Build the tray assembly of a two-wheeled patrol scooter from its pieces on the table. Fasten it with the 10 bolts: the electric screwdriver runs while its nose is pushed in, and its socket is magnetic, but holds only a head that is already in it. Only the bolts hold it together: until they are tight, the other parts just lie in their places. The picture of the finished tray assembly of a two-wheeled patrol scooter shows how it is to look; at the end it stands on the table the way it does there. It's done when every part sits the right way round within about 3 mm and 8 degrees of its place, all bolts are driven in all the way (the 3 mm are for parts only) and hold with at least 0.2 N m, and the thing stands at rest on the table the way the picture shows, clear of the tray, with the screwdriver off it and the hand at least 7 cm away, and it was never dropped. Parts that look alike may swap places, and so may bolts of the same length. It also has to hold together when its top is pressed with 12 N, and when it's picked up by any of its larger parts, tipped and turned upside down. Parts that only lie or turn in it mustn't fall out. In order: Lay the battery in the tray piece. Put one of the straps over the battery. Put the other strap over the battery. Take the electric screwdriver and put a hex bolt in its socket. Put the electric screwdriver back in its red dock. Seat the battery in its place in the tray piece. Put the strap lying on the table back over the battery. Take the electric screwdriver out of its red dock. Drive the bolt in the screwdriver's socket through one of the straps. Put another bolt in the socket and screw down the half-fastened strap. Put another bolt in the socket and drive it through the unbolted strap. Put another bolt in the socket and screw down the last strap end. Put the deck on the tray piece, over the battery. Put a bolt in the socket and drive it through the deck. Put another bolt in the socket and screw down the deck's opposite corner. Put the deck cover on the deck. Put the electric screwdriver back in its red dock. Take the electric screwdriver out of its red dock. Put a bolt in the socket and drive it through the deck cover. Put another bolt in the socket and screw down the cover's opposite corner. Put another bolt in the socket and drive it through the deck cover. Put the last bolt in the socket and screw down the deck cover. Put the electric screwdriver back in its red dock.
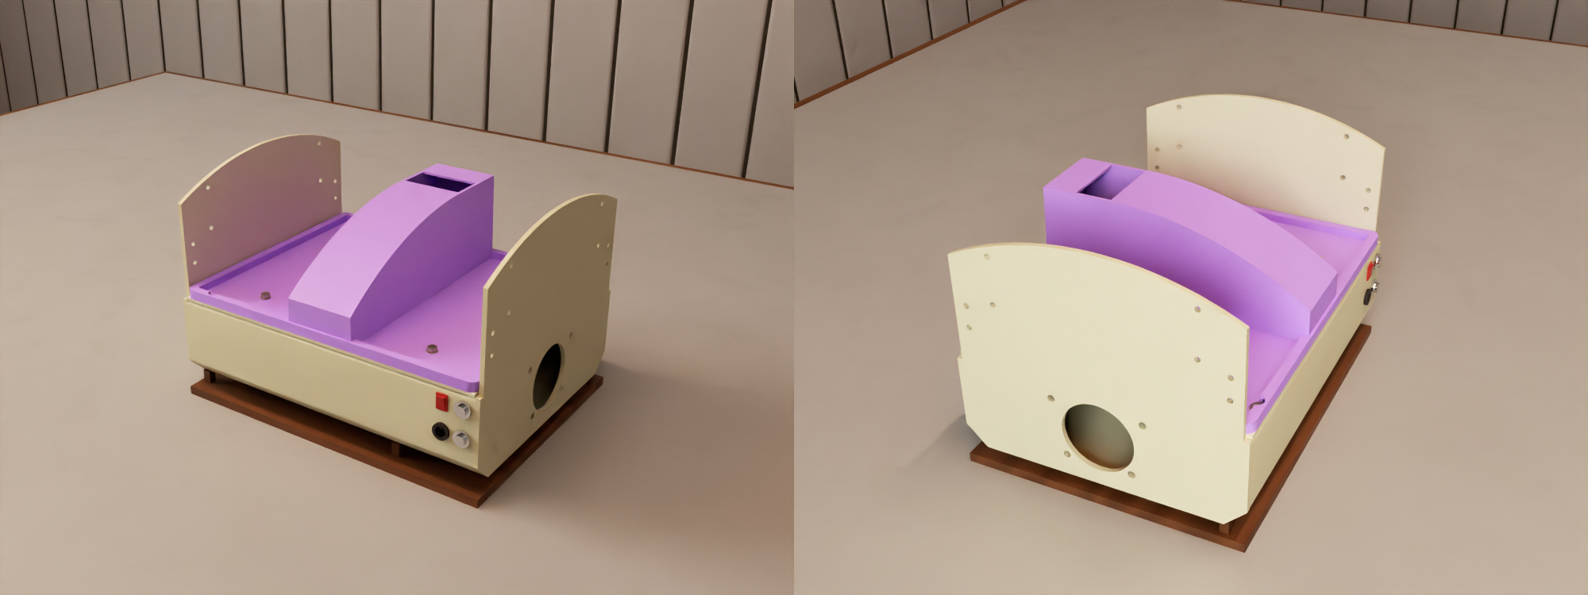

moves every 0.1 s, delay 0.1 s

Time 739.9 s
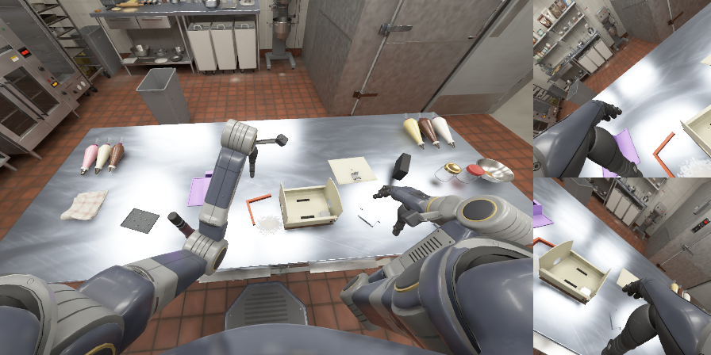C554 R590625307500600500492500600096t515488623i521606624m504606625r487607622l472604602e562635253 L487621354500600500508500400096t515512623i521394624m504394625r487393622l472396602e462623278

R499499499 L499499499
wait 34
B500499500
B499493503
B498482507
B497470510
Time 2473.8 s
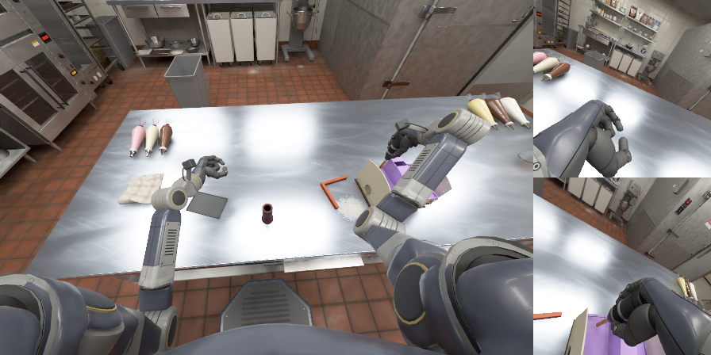C554 R616619365498600505527495596027t516527624i524569625m507569625r490541557l479541551e574617291 L463630355576549543549500413004t517467607i518440608m506457574r490459566l478461559e436635237

Rr499502499
hold
Rr500501500
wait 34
Rm499485494
hold
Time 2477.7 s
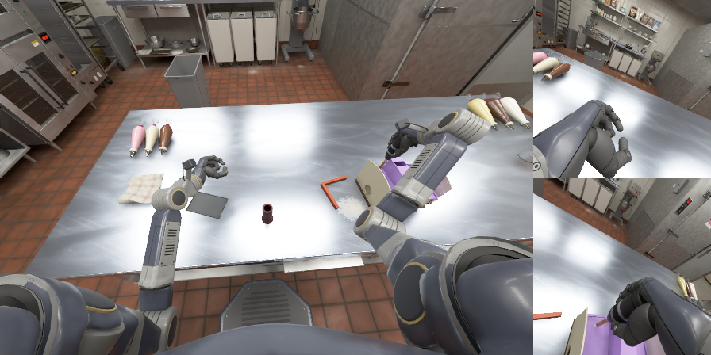C554 R616619365498600505527495596027t516527624i524569625m507569625r490543556l478542551e574617291 L463630355576549543549500413004t517467607i518440608m506457574r490459566l478461559e436635237

R499498498
R499495491
R500492481
R502489471500500501500
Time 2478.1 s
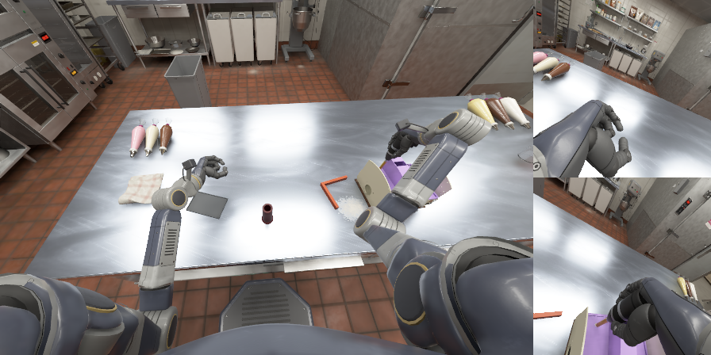C554 R616618362498600505527495596027t516527624i524569625m506569625r490543556l478542551e574618290 L463630355576549543549500413004t517467607i518440608m506457574r490459566l478461559e436635237

R503486463
R503486461501499501500
R504489462
R504492464500500501500
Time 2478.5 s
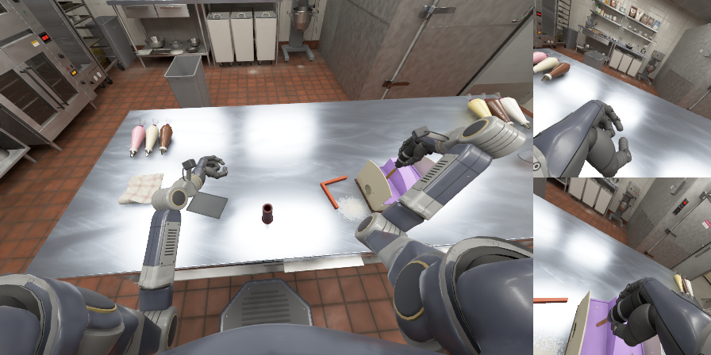C554 R618613347497600507526494596027t516527624i524569625m506569625r490543556l478542551e576621286 L463630355576549543549500413004t517467607i518440608m506457574r490459566l478461559e436635237

R503496467500500501500
R502504477
R501512487
R500514494
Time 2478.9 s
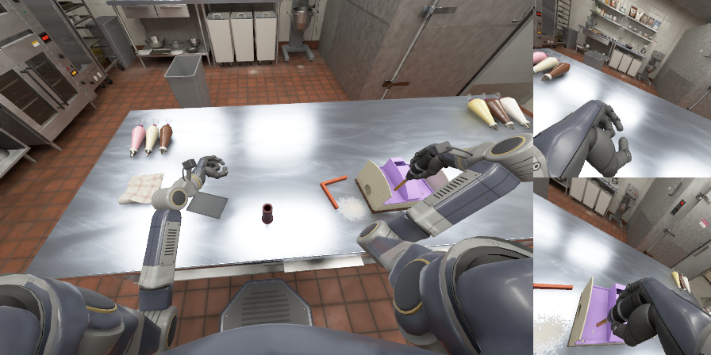C554 R619614335496600507526494596027t516527624i524569625m506569625r490543556l478542551e575624281 L463630355576549543549500413004t517467607i518440608m506457574r490459566l478461559e436635237

R500511498
R500506499
R499501499
hold
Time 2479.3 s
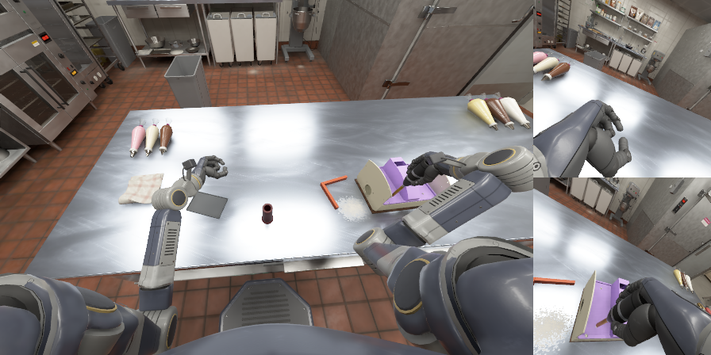C554 R620619335496600507526495596027t516527624i524569625m506569625r490543556l478542551e573625279 L463630355576549543549500413004t517467607i518440608m506457574r490459566l478461559e436635237

hold
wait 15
R500500499
R501503499t502531488
R501507499
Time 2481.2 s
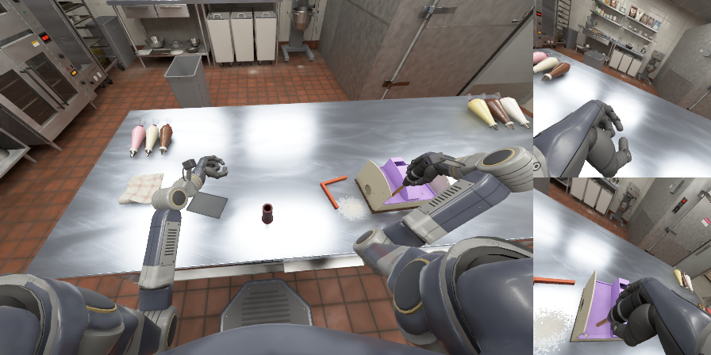C554 R620620335496600506526495596027t516527624i524569625m506569625r490543556l478542551e573625279 L463630355576549543549500413004t517467607i518440608m506456574r490459566l478461559e436635237

R500509499
R499510499t503531488
R499511499
R499510499
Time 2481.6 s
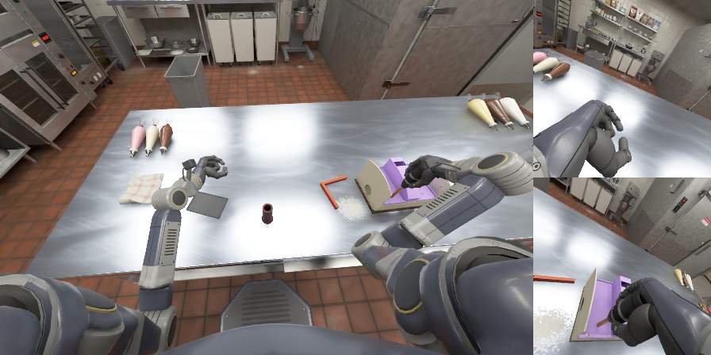C554 R621623335497600507526494596027t515527624i524569625m506569624r490543556l478542551e572627277 L463630355576549543549500413004t517467607i518440608m506457574r490459566l478461559e437635237

R499509499
Rt514531489i497487496m499482494
R502507498t517531488
R501507498t513531488i497486496
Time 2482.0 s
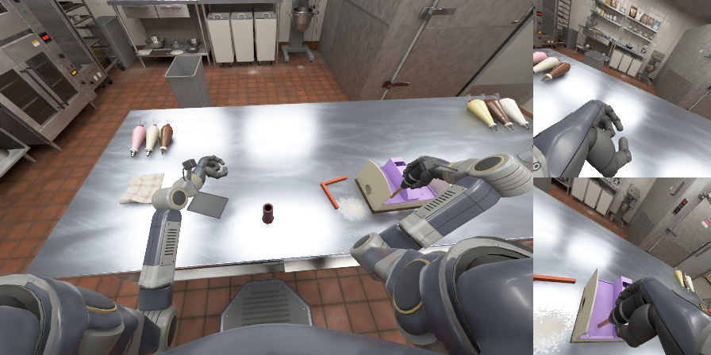C554 R620623335497600508526493596027t510527624i524568625m506570625r490543556l478542551e572627277 L463630355576549543549500413004t517467607i518440608m506457574r490459566l478461559e437635238

Rm499484494
Rt507532488i498484495
hold
hold
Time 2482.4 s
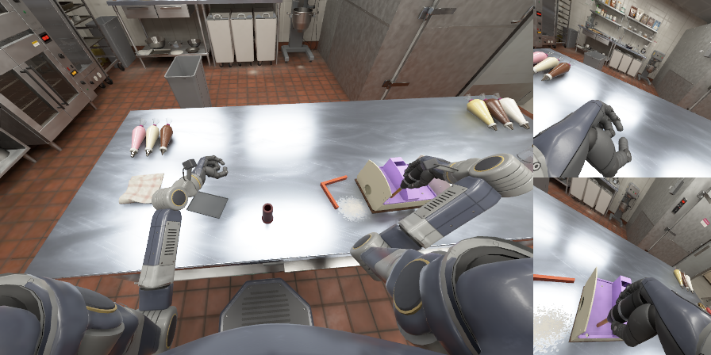C554 R621623335497600507526494596027t516527624i524569625m505569625r490543556l478542551e572627277 L463630355576549543549500413004t517467607i518440608m506457574r490459566l478461559e437635238

Rm500486494
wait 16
Rt505531488
hold
Ri497483495
hold
